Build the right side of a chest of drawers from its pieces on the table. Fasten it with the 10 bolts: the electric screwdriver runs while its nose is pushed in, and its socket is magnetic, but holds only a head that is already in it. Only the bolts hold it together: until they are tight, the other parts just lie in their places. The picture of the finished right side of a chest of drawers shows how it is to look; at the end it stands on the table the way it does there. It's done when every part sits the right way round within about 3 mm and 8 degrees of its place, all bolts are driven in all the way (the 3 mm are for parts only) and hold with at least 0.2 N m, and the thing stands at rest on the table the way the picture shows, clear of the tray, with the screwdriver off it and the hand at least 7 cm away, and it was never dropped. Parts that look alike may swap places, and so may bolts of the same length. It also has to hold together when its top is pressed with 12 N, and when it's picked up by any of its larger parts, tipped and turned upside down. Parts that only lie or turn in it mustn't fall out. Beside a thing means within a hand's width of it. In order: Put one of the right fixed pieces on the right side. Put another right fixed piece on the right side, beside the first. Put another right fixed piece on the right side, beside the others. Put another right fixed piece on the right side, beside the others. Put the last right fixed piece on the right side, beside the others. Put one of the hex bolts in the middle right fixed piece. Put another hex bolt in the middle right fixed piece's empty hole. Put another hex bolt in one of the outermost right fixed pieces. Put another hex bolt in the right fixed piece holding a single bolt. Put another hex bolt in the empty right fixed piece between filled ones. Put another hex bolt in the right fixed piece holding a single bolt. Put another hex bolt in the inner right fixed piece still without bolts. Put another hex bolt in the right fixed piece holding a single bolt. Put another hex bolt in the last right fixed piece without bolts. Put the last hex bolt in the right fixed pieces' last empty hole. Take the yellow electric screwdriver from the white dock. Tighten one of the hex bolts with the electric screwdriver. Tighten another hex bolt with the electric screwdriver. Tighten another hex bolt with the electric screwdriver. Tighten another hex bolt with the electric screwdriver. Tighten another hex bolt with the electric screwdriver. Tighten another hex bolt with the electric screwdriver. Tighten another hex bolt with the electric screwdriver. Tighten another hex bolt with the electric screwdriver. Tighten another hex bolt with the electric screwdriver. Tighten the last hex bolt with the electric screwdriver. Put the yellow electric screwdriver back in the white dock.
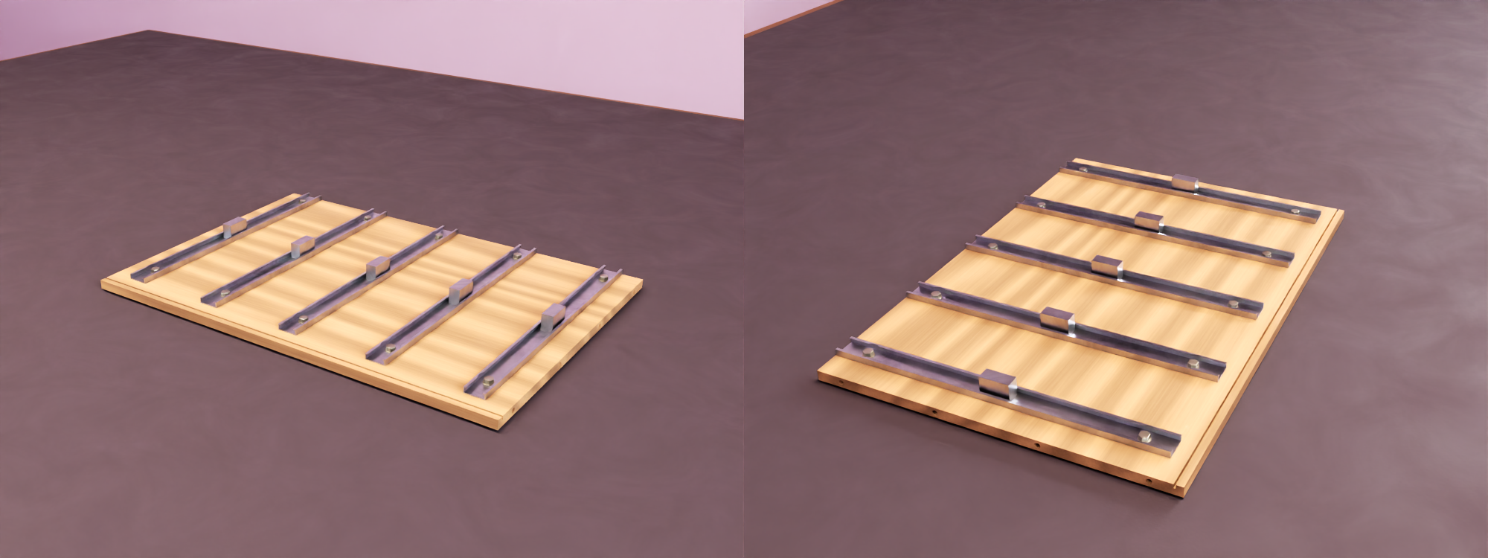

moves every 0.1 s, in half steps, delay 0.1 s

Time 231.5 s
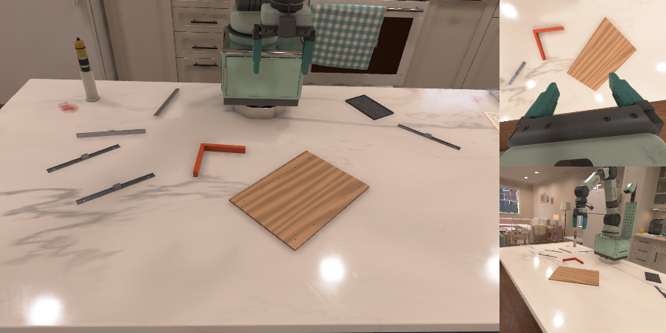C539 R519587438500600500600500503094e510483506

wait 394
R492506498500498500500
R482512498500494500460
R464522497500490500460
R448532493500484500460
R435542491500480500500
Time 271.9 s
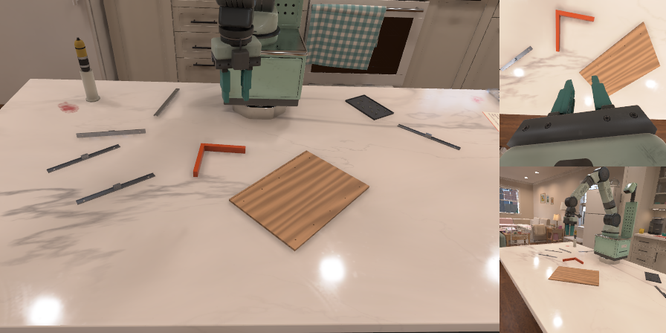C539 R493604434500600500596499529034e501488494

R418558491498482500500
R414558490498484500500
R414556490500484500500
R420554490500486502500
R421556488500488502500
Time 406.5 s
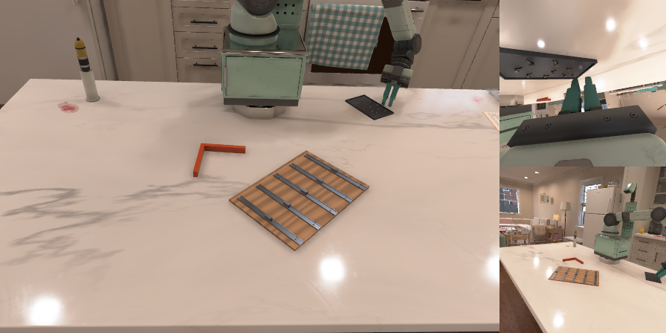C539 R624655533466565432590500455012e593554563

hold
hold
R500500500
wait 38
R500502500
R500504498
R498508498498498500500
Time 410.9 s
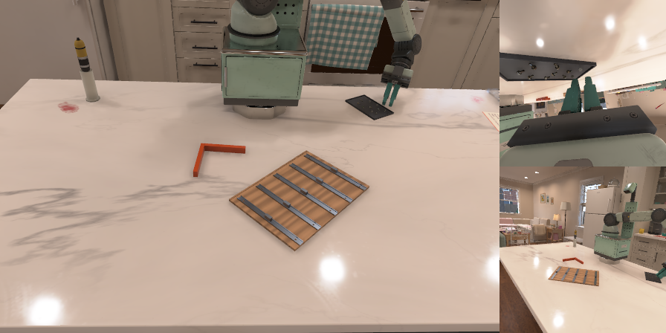C539 R625656533466565432590500456012e593555564

R497512495
R496514497500498500500
R499514496
R498514498500498500500
R500510498
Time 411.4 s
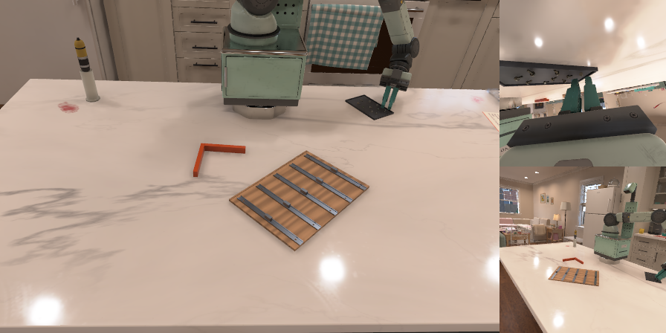C539 R624659533467565431590500457012e593557564

R500506500
hold
R500502500
hold
hold
hold
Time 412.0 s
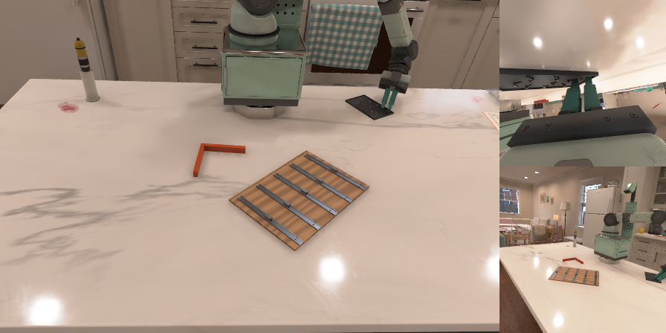C539 R624660532468564431591500458012e594558564

hold
R500500500500500500496
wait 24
R500498500502500500500
R500496500506498501500
R502492498511496504500
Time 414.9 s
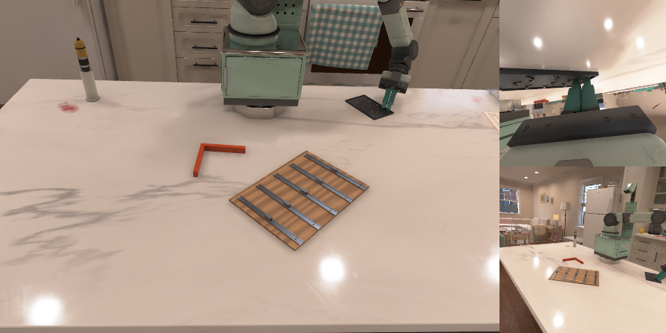C539 R624660532468565431591500458007e594558564

R503490496523490507500
R503490495535486509500e506448442
R503492495549480512500
R504496493556474514500
R506498491563468511500
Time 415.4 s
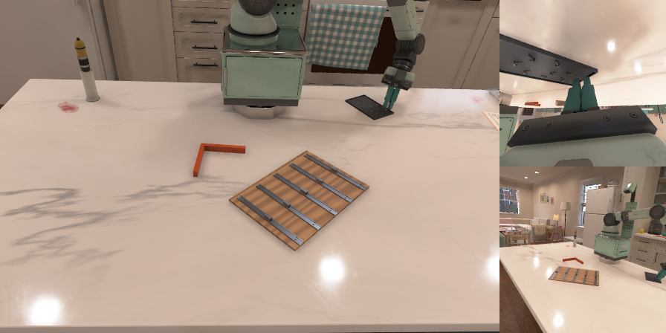C539 R625658531470579446594516470007e594547552

R507500493564466507500
R507502493565464503500
R507504493566462499500
R506504493564462497500
R505504495558464494500
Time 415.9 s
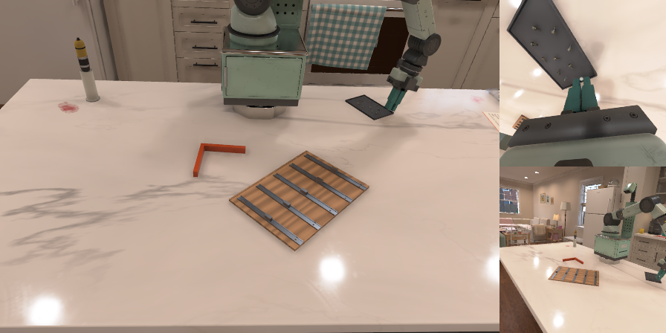C539 R627658529476597490595525517007e591539520

R503506495551468490500e467538383
R503508496543476489500
R502510498530484492500
R502512500517490495500
R500510502509494498500
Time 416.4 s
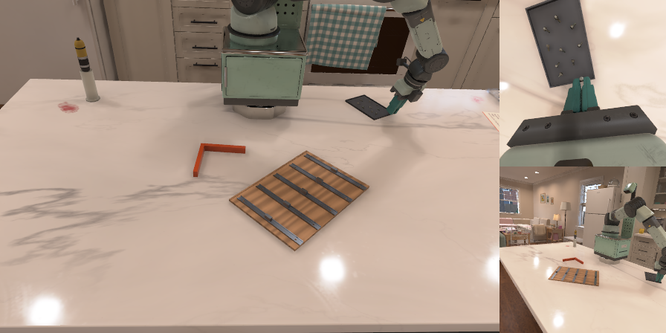C539 R628660528482595526588503548007e583547493

R500506500504496499500
R500504500
hold
hold
hold
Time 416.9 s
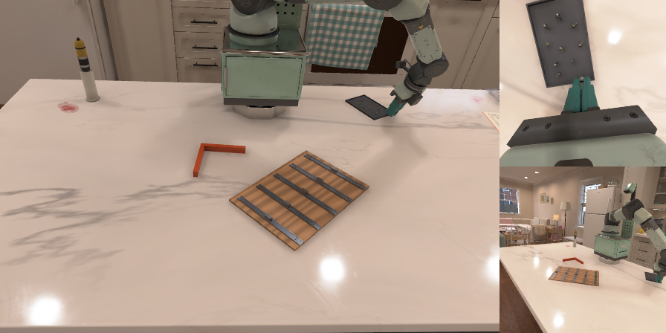C539 R628661528482594530586500551007e583550491

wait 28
R500502500
R500506500
R500506500
R502504500
R502502500
R500502500
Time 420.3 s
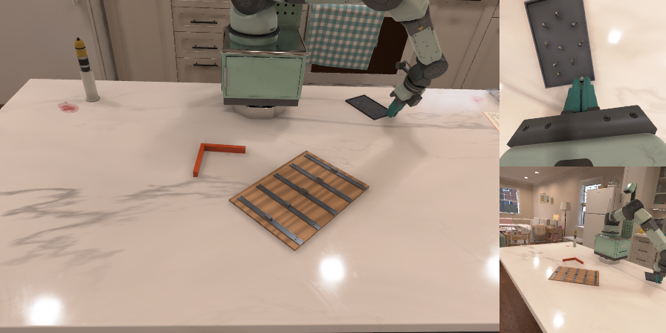C539 R628662528482594530586500551007e583551491

hold
R500500500500500500506
hold
hold
hold
hold
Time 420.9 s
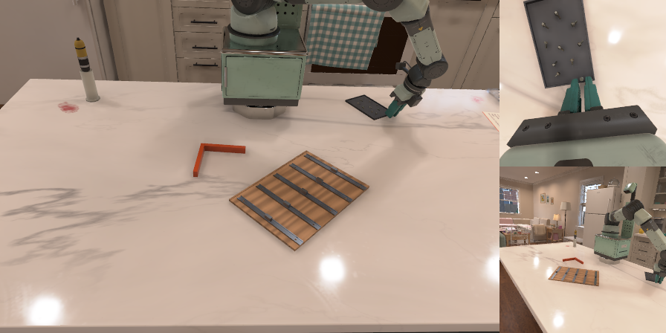C539 R628663528482594530586500551013e583551491

hold
hold
hold
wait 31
R500500500496494497500
R500498502493486494500
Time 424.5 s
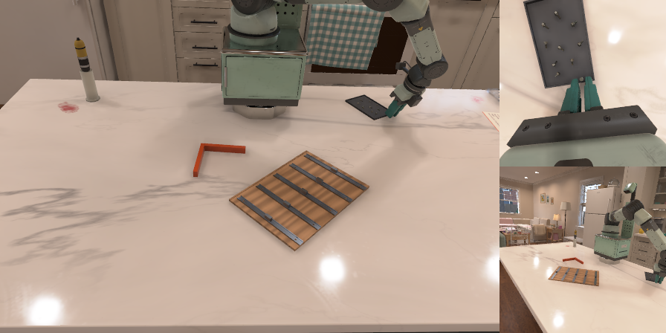C539 R628663528482594530586500551013e583551491

R500496502489482492500
R500496502488478491500
R500496502488476489500
R499496506486472487500
R497496505486472487500
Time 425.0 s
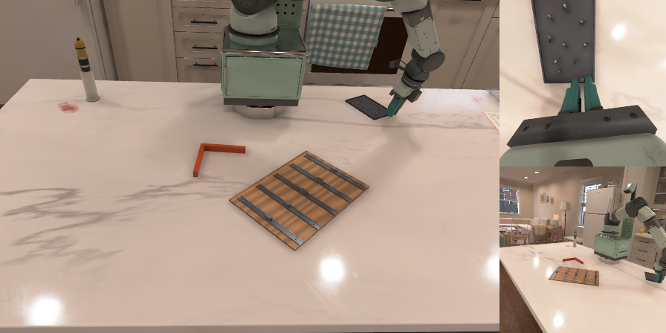C539 R628662529485597518576499565013e585546497

R497496505486474487500
R497496504489474485500
R497498504491476486500
R498498502490480488500
R498498502492484490500
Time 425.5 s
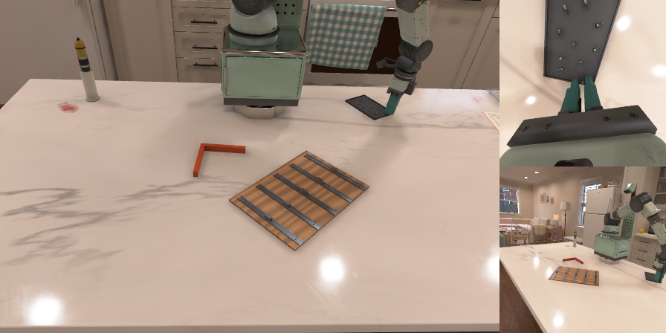C539 R627661530496600504557499582013e586537505

R498498502497490495500
hold
hold
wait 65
R500502500
hold
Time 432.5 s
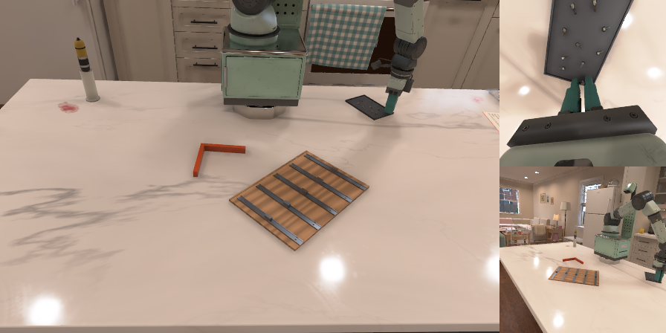C539 R627661531500600501551500586013e586535508

hold
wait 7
R500500500498500500487
hold
hold
hold
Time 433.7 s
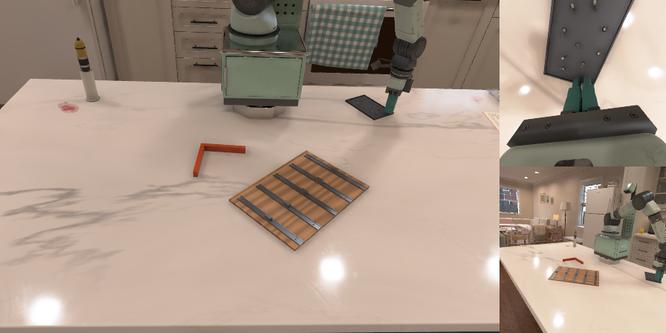C539 R627661531500600500551500586005e586535509

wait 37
R500494500
R498488498500496500500
R496480489500484500500
R490476478502472500500e481486463
R483474464502458500500
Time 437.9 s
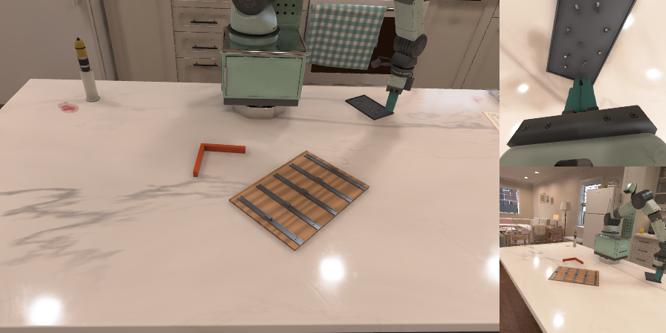C539 R627658530500600500546500589004e585533508

R479476453500444500500
R474480446500434500500
R471484441500430500500
R471486441500428500500e458498434
R471488443500428500500
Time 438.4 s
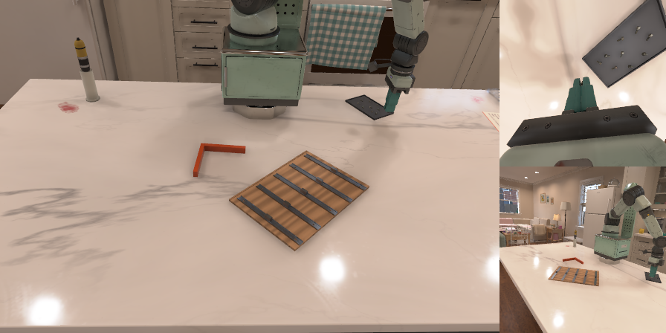C539 R620652517500600500494500600004e576529493

R464490437500426500500
R458492434500426500500
R456492436500428500500
R454494435500428500500
R449494432500428500500
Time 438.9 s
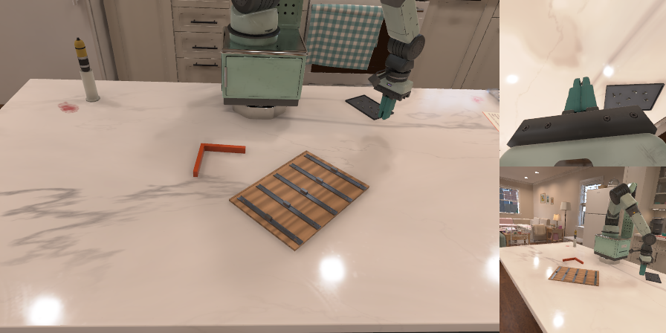C539 R610650500500600500433500574004e562528477

R443496431500428502500e431502447
R441496431498428500500
R439496430500428500500
R437494432500430500500
R431496429500430500500
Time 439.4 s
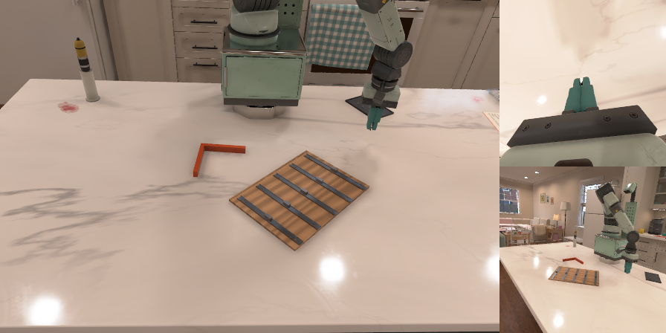C539 R595648482500600500401500515004e543528464

R426500432500434500500
R420502430500436502500e410506471
R416504432500442502500
R413506435500446500500
R412508441500452500500
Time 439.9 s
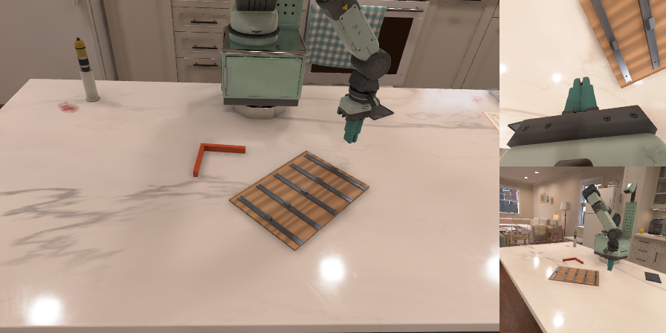C539 R576648465500600500408500460004e520529456

R409508446500456500500
R404508450500462500500
R405510454500468500500e414506503
R405512456500474500500
R403512457500478500500
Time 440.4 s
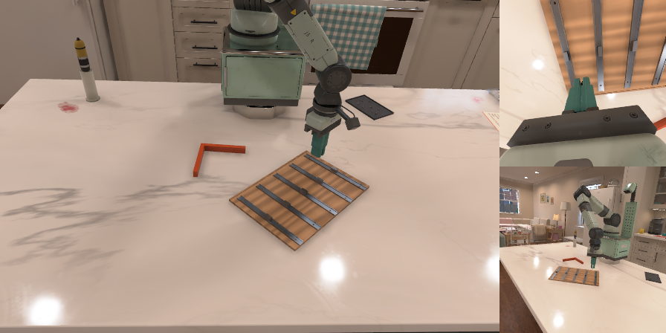C539 R549650448500600500434500425004e496529455

R412512463500484500500
R421514469500488500500
R437518477
R460518488498496502500
R481514494
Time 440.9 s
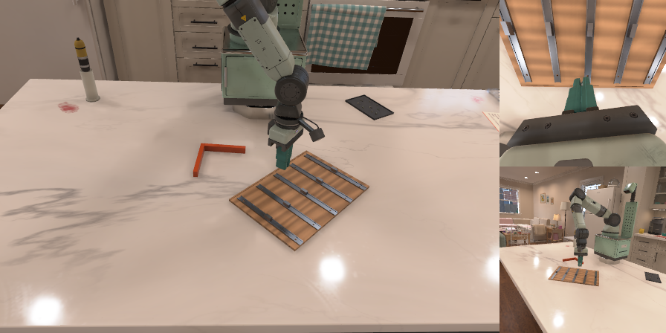C539 R527654440501600500445501417004e479532458

R494510499500500500500
hold
hold
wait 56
R502502498
R504504499
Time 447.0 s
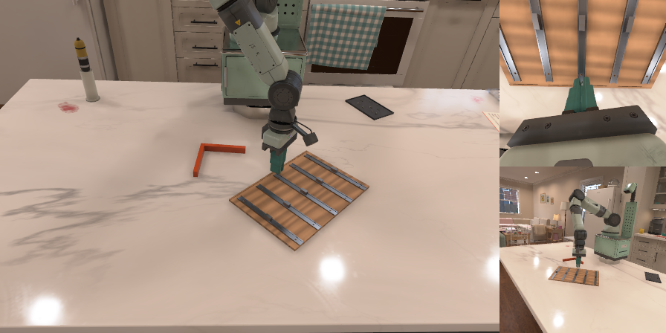C539 R524656439500600500445500416004e478533458

R504506499
R505506497
R505506497e499512496
R505506497
R504506499
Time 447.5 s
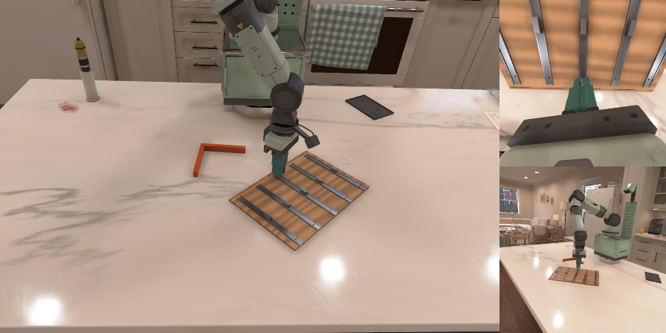C539 R525658438500600500445500416004e479535457

R504506501
R502506500
R500504498
R500504498
hold
